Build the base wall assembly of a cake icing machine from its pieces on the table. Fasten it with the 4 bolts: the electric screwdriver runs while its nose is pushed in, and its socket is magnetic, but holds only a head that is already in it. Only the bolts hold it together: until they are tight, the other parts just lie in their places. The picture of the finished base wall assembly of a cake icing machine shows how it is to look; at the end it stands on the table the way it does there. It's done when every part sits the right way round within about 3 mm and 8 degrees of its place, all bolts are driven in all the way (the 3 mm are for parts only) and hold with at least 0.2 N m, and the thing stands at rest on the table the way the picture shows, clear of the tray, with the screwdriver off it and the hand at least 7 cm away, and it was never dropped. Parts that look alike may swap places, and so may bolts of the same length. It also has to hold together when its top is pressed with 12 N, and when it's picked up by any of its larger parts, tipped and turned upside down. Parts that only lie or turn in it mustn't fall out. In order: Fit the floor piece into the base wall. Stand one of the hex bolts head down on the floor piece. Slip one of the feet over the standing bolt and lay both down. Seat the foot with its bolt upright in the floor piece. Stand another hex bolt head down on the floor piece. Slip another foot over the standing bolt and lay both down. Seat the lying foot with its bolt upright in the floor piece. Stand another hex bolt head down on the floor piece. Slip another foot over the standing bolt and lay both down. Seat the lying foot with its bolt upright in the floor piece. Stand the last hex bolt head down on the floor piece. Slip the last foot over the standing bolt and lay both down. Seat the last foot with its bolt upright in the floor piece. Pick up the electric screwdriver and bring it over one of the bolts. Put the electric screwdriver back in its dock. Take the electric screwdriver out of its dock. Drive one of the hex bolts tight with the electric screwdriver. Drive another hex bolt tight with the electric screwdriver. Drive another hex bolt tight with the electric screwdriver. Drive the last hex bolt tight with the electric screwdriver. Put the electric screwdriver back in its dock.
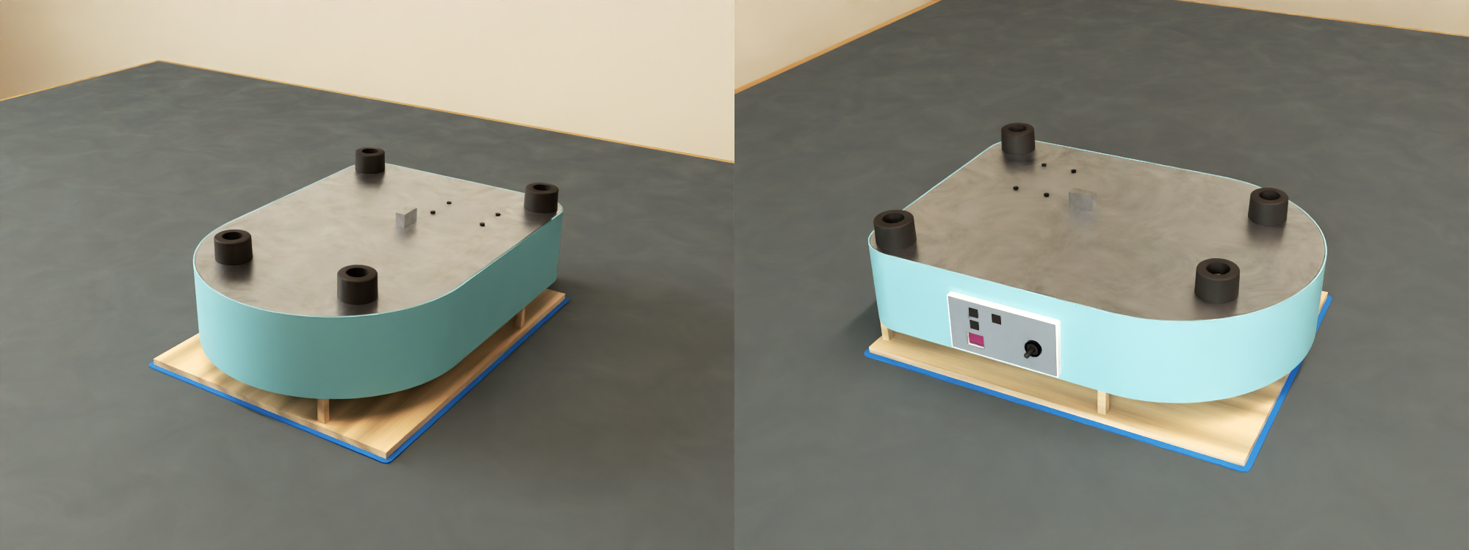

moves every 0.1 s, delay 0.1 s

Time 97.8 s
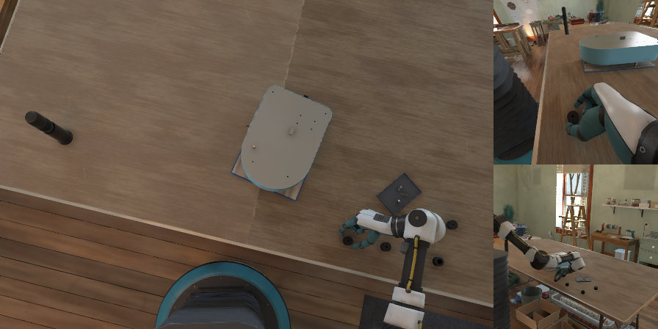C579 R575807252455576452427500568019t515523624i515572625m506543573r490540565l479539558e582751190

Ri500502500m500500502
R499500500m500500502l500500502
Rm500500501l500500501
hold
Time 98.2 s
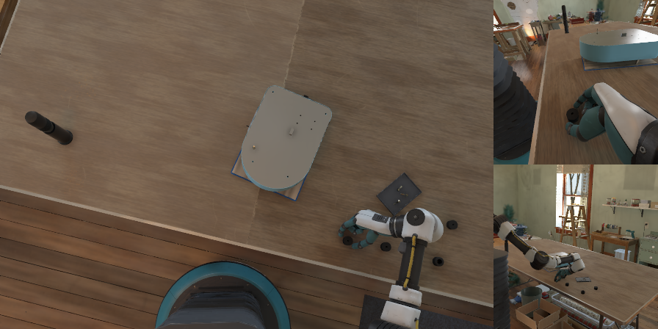C579 R575809252455576452427500568020t515522624i515572625m506543573r490540565l479539559e581752191

hold
Rt500504500i500497500
hold
Ri499497500
Rt500503500i500497500
Rt500503500i500496500
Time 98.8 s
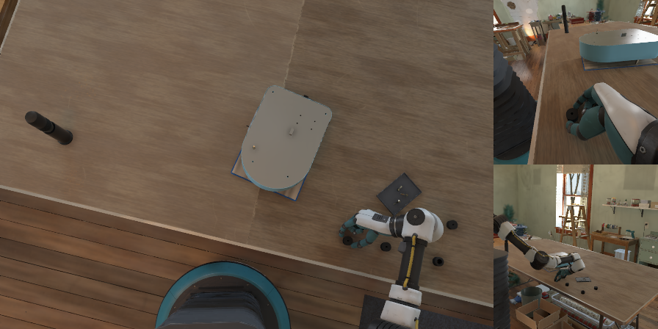C579 R575809252455576452427500568016t515525624i515570625m506543574r490540566l478539559e581752191

Ri500496500
Rt500503500i500496500
Rt500501500i500501500
Rt500503499i500497499m500500499
Rt500506498i501494498m500500497r500500497l501501498
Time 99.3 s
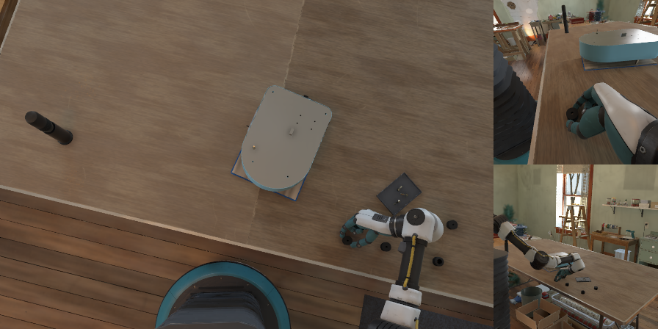C579 R575809252455576452427500568012t515528624i515568625m506543574r490540566l478539559e581752191

Rt500505499
Rt500505499i500494499m500500497r500500497l501500497
Rm500500497r500500497l500500498
Rm500500497l500500498
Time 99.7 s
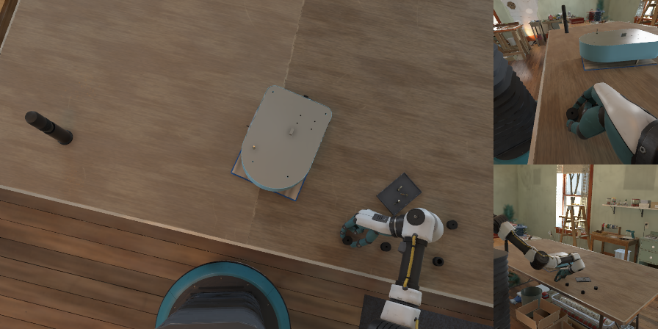C579 R575809252455576452427500568011t515528624i515566625m506543571r490540563l479539557e581752191

Rt501506499i501494499m500500497r500500497l500500498
Rm500500497l501501498
Rm500500497r500501498l501501498
Rt500506499m500501498l500501498
Rm500501498r500501499
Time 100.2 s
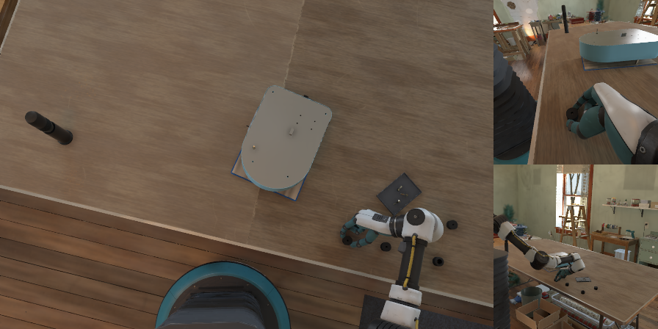C579 R575809252455576452427500568011t515528624i515566625m506543566r490540559l479540554e581752191

Rr500501499l500501499
hold
Rr499501499
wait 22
R499494499
R499486499
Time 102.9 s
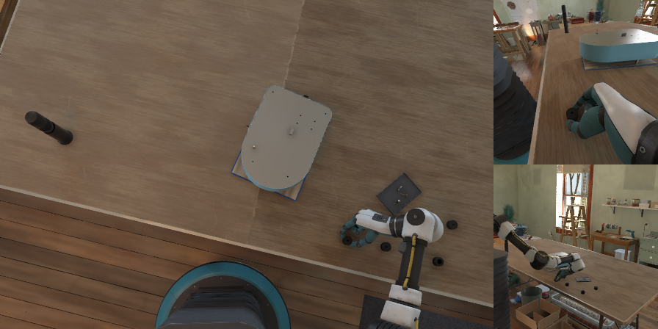C579 R575809252455576452427500568011t515528624i515566625m506544564r490542558l479541552e581752191

R501478502500503500500
R504475509500509500500
R508476516500515500500
R510478521500518500500
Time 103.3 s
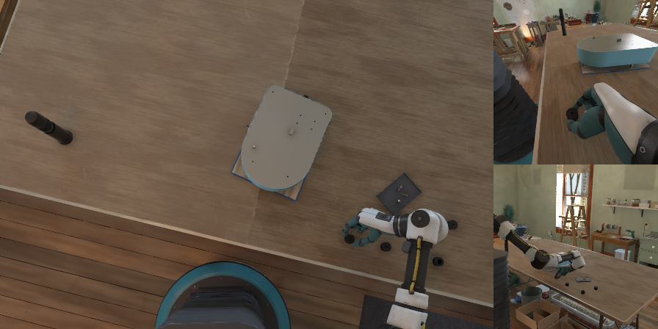C579 R575802254453576455430500572011t515528624i515566625m506544564r490542558l479541552e584749189

R510479523500519500500
R510479523501520500500
R510478522501520500500
R510479522500520500500
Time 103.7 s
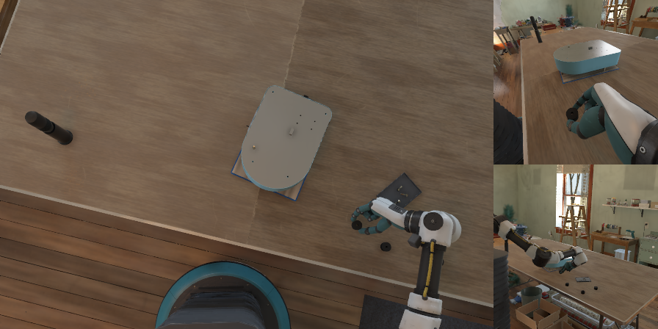C579 R580794263443576468451500587011t515528624i515566625m506544564r490542558l479541552e589744187

R510479523500520500500
R511480523500520500500
R510480523501520500500
R509480523501520500500
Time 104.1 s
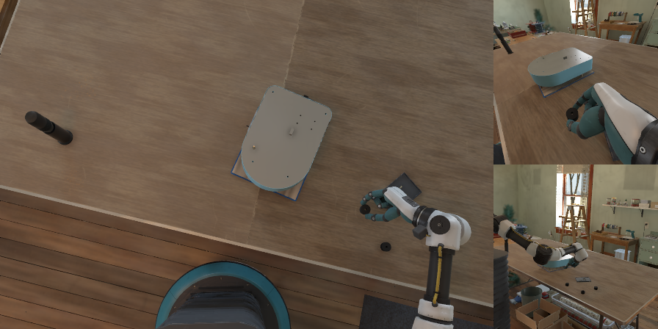C579 R583788272437576482473500596011t515528624i515566625m506544564r490542558l479541552e593738184

R508480522500520500500
R509480522500520500500
R509480523500520499500
R508480523500520499500
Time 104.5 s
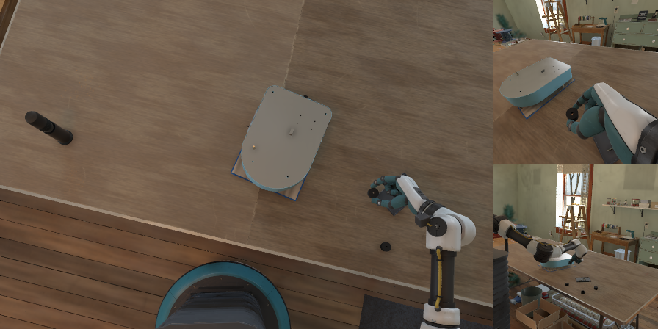C579 R588779283435576502504501600011t515528624i515566625m506544564r490542558l479541552e595734182

R507479523500520500500
R507481521501519500500
R506486518501516500500
R503498512500510500500
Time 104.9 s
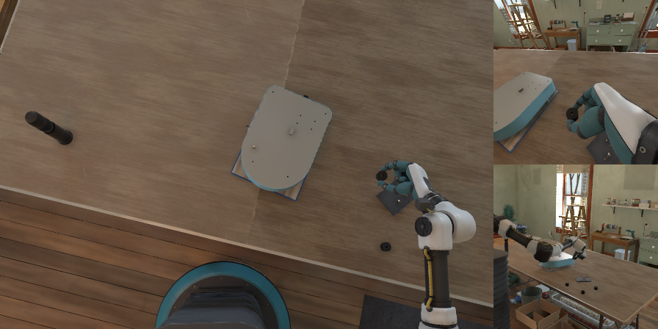C579 R592772294438576520531501595011t515528624i515566625m506544564r490542558l479541552e595734182

R501507506500505500500
hold
hold
hold
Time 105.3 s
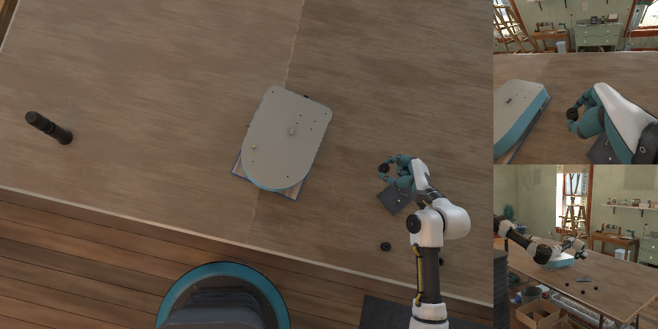C579 R593773297440576525540501592011t515528624i515566625m506544564r490542558l479541552e593738183

hold
hold
B500504503
B499515513
B498529526
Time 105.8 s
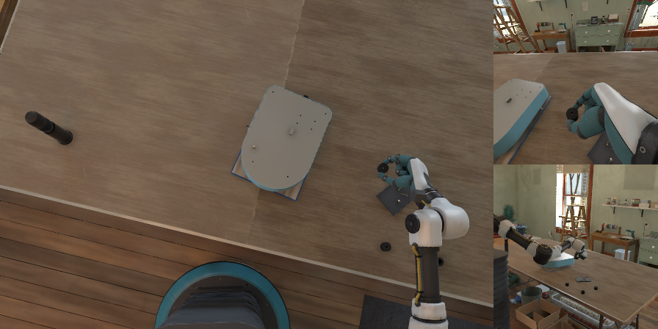C579 R591774298440576525539501592011t515528624i515566625m506544564r490542558l479541552e592738184

B497543538
B496553546
B496557550
B496556549
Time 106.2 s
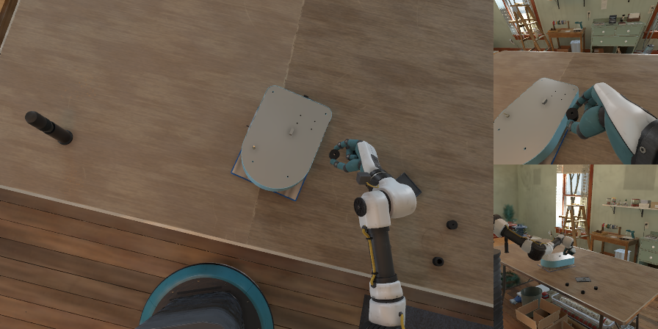C579 R560773307438576519529500596011t515528624i515566625m506544564r490542558l479541552e573738193

B496550545
B497539536
Rt501506499 B498526524
hold
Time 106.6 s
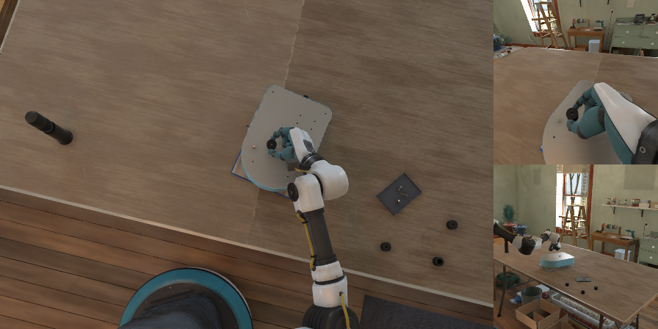C579 R515773314436576510516500599011t515528624i515566625m506544564r490542558l479541552e546738203

hold
hold
hold
hold
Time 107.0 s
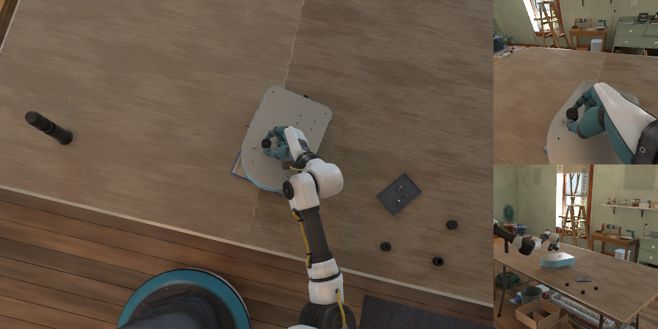C579 R515774315436576509515501599011t515528624i515566625m506544564r490542558l479541552e542738205

hold
hold
R500499499
hold
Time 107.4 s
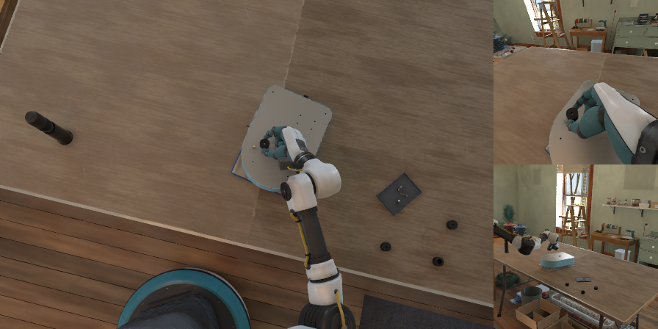C579 R513773315436576509515500599011t515528624i515566625m506544564r490542558l479541552e543738204

hold
hold
hold
R499501499
R499509499
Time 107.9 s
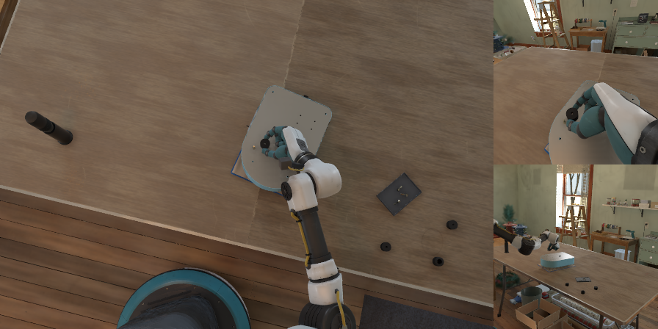C579 R514773315436576509515500599011t515528624i515566625m506544564r490542558l479541552e542739204

R499515499
R498517499
R499514499
R499507499
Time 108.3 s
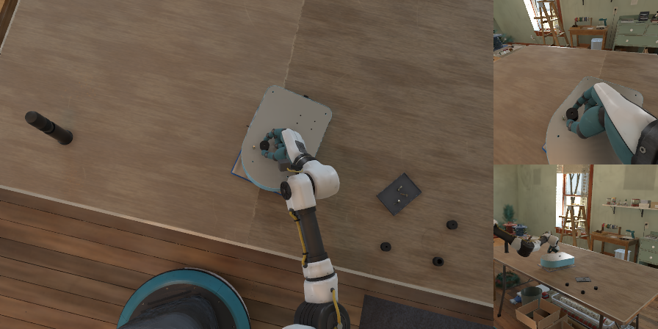C579 R514779315436576509515501599011t515528624i515566625m506544564r490542558l479541552e540742205

hold
R499498499
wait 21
R497498499t500507498
R491498500500500501500
R484499501500500502500
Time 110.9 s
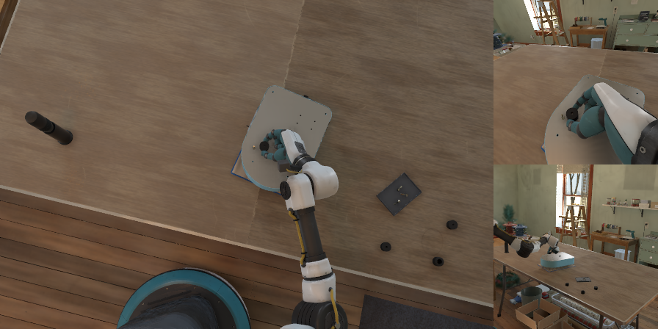C579 R513781315436576509515500599011t515529624i515566625m506544564r490542558l479541552e539744205

R482500502
R484501501500500501500
R490504500500500501500t501506499
R495506499
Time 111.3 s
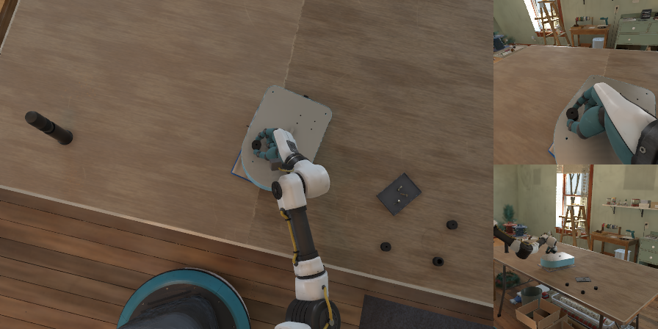C579 R507782316434575509515501599011t515529624i515566625m506544564r490542558l479541552e536747206

R499504499
hold
hold
hold
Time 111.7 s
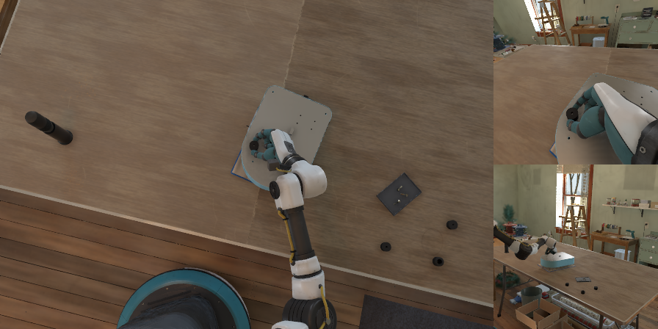C579 R506784316434574509515501599011t515529624i515566625m506544564r490542558l479541552e535749206

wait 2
R499499498
R499500498
R499500499
R499500499
R499500499
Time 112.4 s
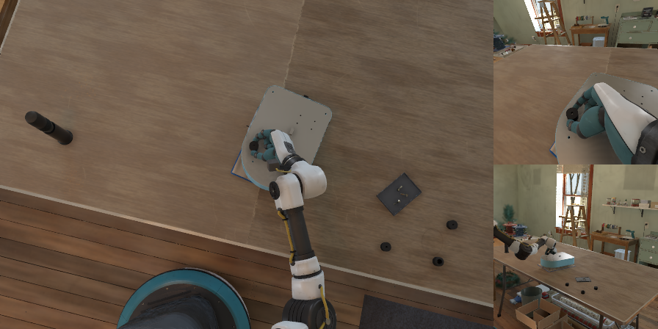C579 R506785316434574509515501599011t515529624i515566625m506544564r490542558l479541552e534749206

hold
R499500499
hold
R499499498
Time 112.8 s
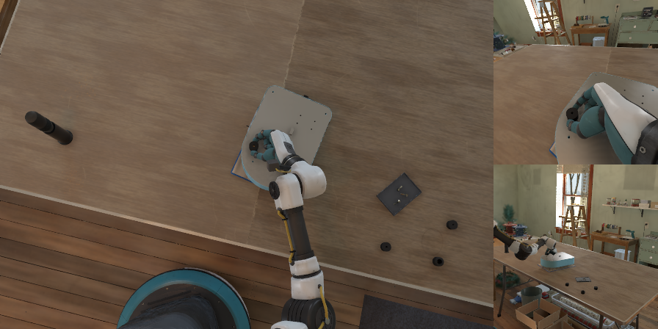C579 R506785316434574509515501599011t515529624i515566625m506544564r490542558l479541552e534749206

R499499498
R499502499
R499503499
R499502499
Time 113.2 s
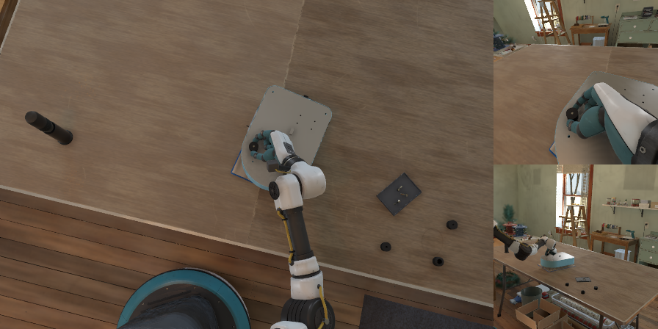C579 R506786316434574509515501599011t515529624i515566625m506544564r490542558l479541552e534750206

R500501499
R500501499
hold
R499498499
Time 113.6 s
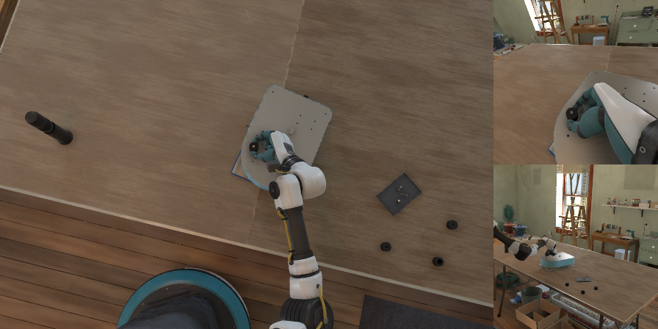C579 R506787316434574509515501599011t516529624i515566625m506544564r490542558l479541552e533750206

hold
hold
hold
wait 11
R499497499
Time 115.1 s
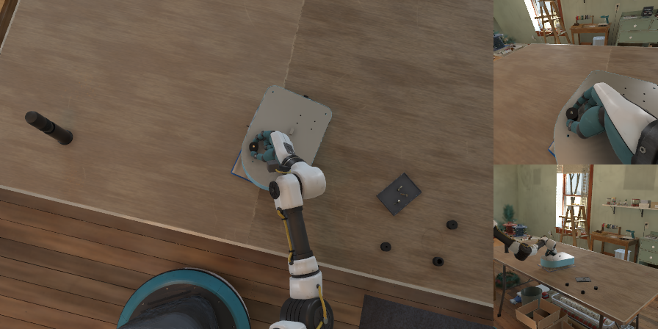C579 R506787316434574509515501599011t516529624i515566625m506544564r490542558l479541552e533750206

R499496499
R496495500500500499500t500506498
R490496501499500498500
R484497501499500497500
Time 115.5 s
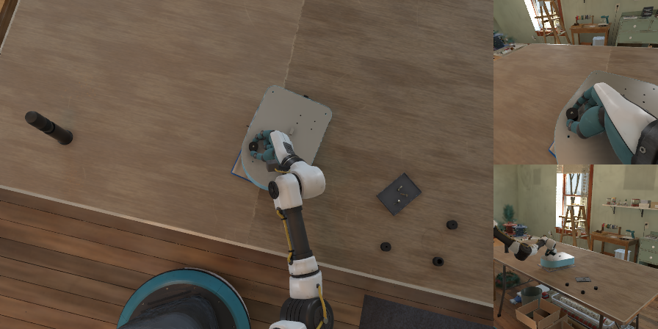C579 R506787316434575509515501599011t515529624i515566625m506544564r490542558l479541552e533750206

R482498502500500497500
R483498501500500496500
R486497501500500495500
R489497500499500492500
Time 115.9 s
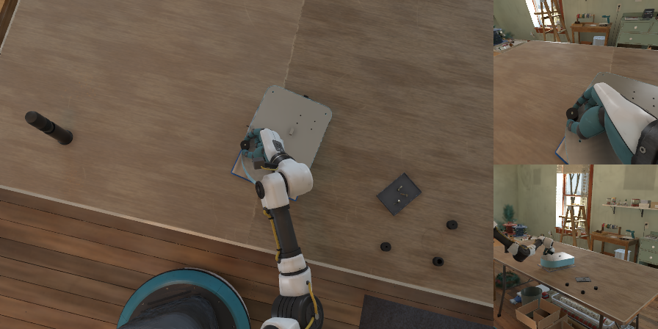C579 R500787317437577509515501599011t515529624i515566625m506544564r490542558l479541552e528754207

R492496500498500488500
R493496500497500484500
R494496500497500481500
R493497500497499480500
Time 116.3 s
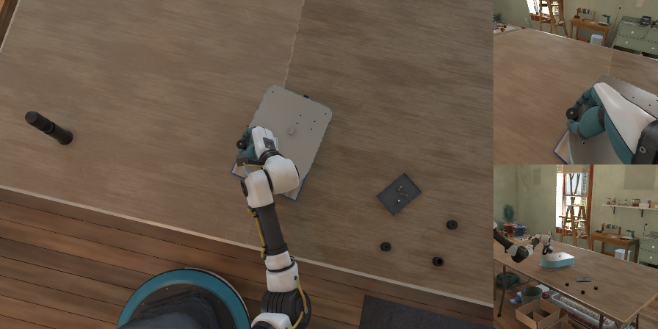C579 R497786317453588506515502599011t515529624i515566625m506544564r490542558l479541552e522758210

R493498500497499480500
R493498500497500480500
R493498500497500480500
R493498500497500480500
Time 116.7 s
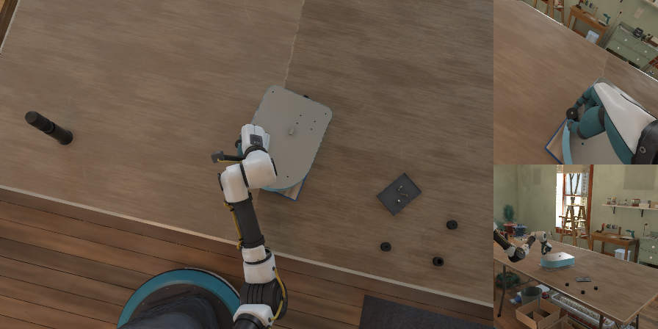C579 R496786318478598502515502599011t515529624i515566625m506544564r490542558l479541552e510763215

R493499500497500480500
R494499499497500480500
R493500499497500480500
R493500499498500480500
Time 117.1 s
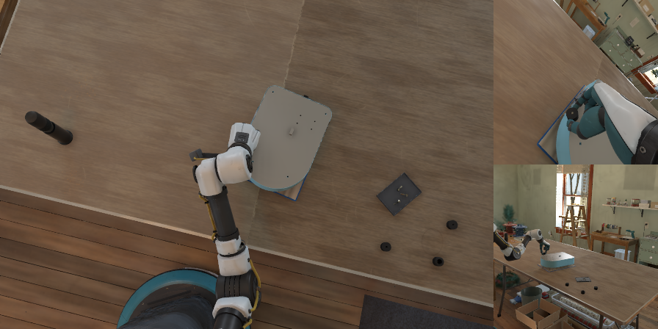C579 R495787318502600498516502599011t515529624i515566625m506544564r490542558l479541552e494766220

R494501500498500480500
R494501500497500480500
R494501499497500480500
R494502499497500479500
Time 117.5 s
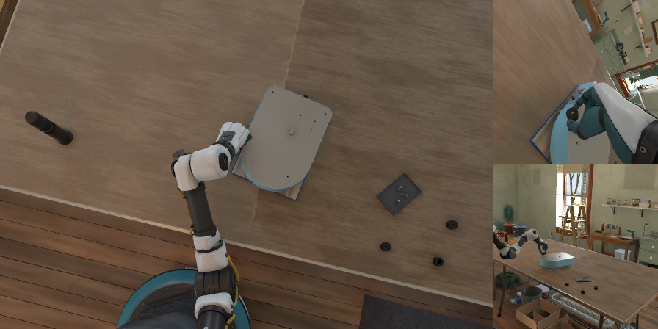C579 R493788318532595494516501599011t515529624i515566625m506544564r490542558l479541552e481766222

R495502499497500480500
R495501500497500480500
R495502499497500480500
R494500500498500481500
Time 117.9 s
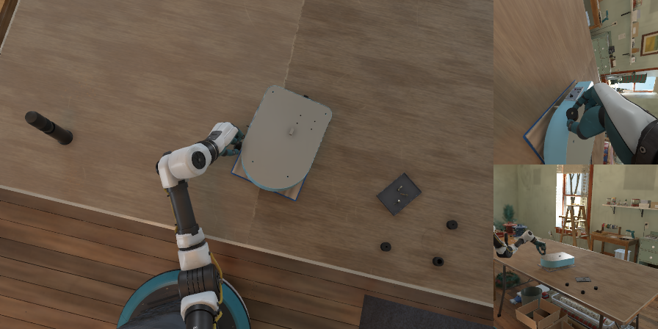C579 R493788318553584490516501599011t515529624i515566625m506544564r490542558l479541552e471766222

R495499500498500483500
R497494500498499487500
R499490498499500492500
R503487498
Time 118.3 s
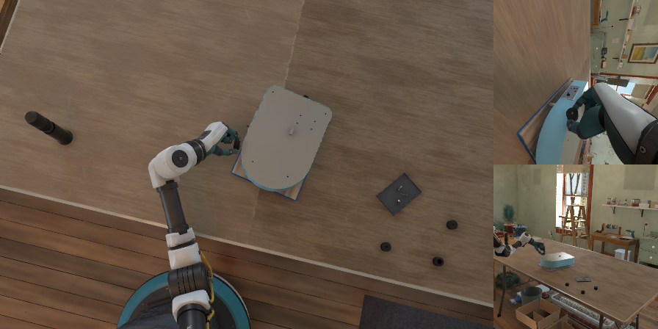C579 R492787318572568488516501599011t515529624i515566625m506544564r490542558l479541552e465765223

R507488497500500499500
R512492497
R515496496
R516499496
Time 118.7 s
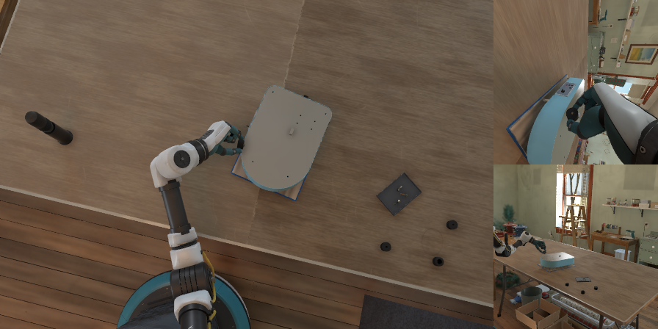C579 R495784317573567487516501599011t515529624i515566625m506544564r490542558l479541552e466765223

R516500496
R515500497
R513498497
R509498498
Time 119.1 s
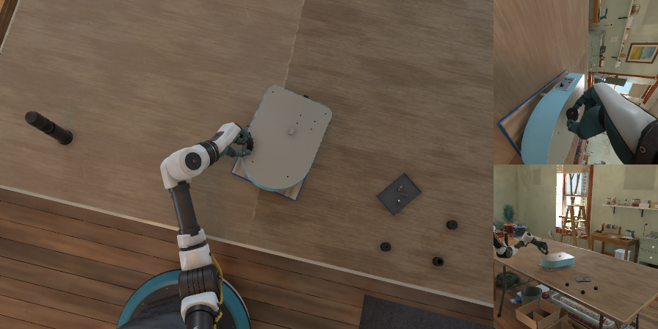C579 R502785316573567487516501599011t515529624i515566625m506544564r490542558l479541552e471766222

R504498498
hold
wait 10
Rt501508498i501492498
R500501499t501510498i501490497r500501499l500500499
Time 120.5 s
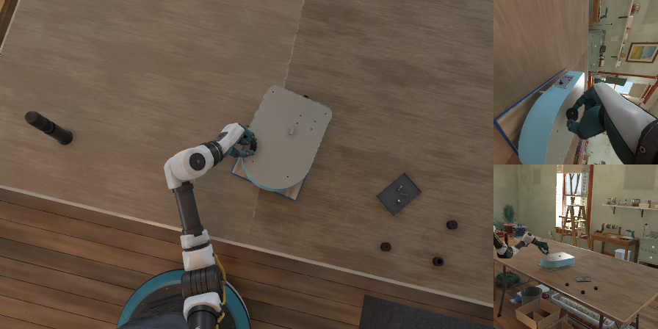C579 R503785316573567487516501599011t515529624i515566625m506544564r490542558l479541552e473767222

R500503499m500501499
R500503499i501489497
Rt501508498i501493498m500500499
Rt500502500i500498500m500499500
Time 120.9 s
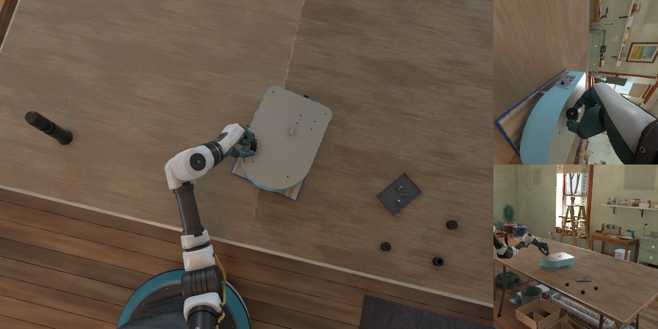C579 R504786316573567487516501599011t515529624i515565625m506545564r490543557l478542551e473767222

Rt500499500i500502500m500499501
Rt500497500i500503500
Rt500494500i500505500m500500501r500499501l500500501
Rt500494500i500506500m500499505r500500503
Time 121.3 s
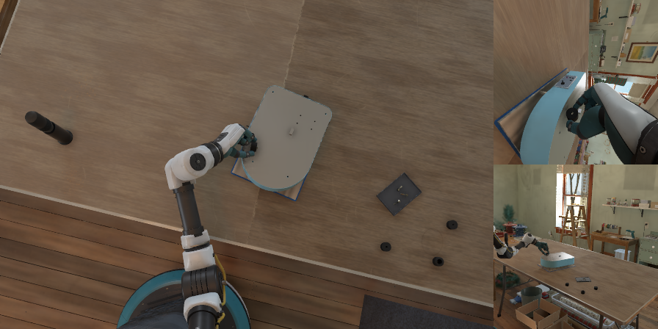C579 R504786316573567487516501599014t515527624i515568625m507544564r490543557l478541551e473767222

Ri500504500m500500506r500498506l501498505
Rm500500506r500499504l500499504
R499498498500500501500m500500505l500499502
R500497498501500504500m500500504r500500502l500500502
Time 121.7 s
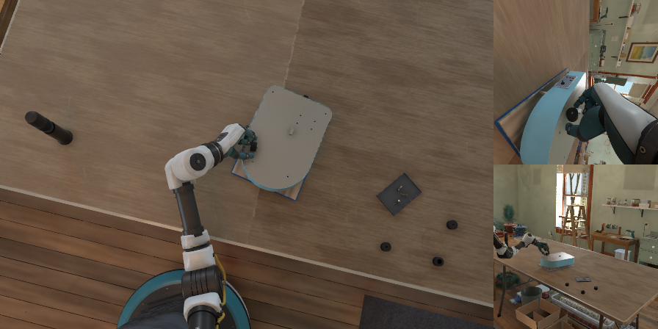C579 R504786316573567487516501599022t515521624i515573625m507544571r490541562l478540556e473767222

R501496499502500508500
R502496499502500513500r500500502
R503496499503500517500r500500502l500500502
R503495499503500520500
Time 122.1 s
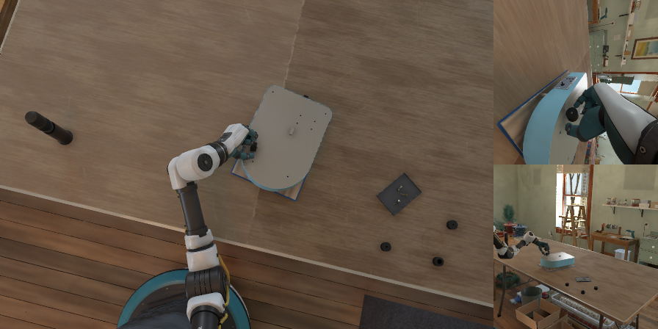C579 R504786316564576489516501599022t515521624i515573625m507544574r490541564l478540557e475767221

R503495498503500520500
R502495498503500520500r500499501l501499501
R503496498503500520500
R503496498504500520500
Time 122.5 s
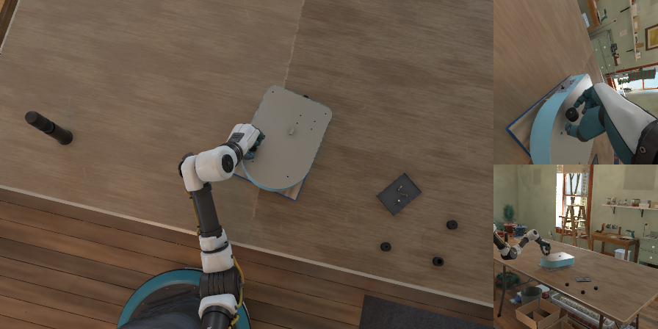C579 R504786316540591493516501599022t515521624i515573625m507544574r490540566l479539559e484767221

R504497498504500521500
R503497498503500521500
R504497499503500520500
R503498499503500520500
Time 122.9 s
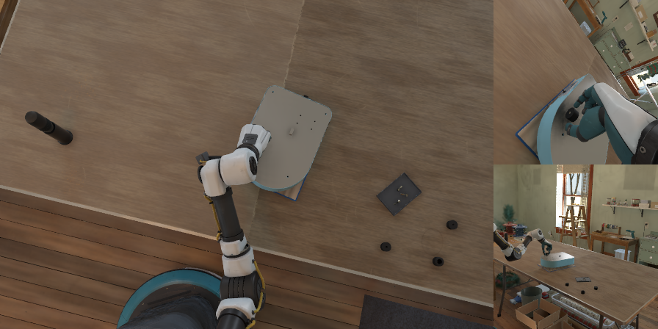C579 R505785316513599497516501599022t515521624i515573625m507544574r490540566l479539560e497765219

R503498499503500521500
R503498498503500521500
R504498498504501520500
R504498498504501520500
